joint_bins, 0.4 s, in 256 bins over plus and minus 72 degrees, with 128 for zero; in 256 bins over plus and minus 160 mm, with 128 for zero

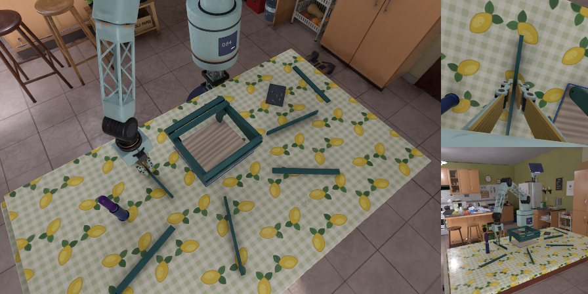R joints 56 62 90 0 28 -67, 506 -713 37, 0 0 -100, -19 98 0, 9. Torso joints 232. Base. Camera 1077 -705 1050, -41 28 -87, 57 82 0

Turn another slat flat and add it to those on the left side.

130 124 130 128 130 134 1 128 128 128 128
